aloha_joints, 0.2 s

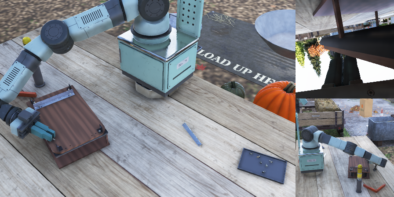R joints 35 100 55 42 2 95 -123, 530 -18 91, -31 92 -23, -95 -32 0, 6. Camera 835 708 871, -56 -51 -66, -67 75 -1
[0.612, 1.746, 0.964, 0.725, 0.028, 1.658, -2.145, 0.07]

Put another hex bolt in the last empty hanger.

[0.614, 1.741, 0.962, 0.734, 0.027, 1.651, -2.142, 0.00]
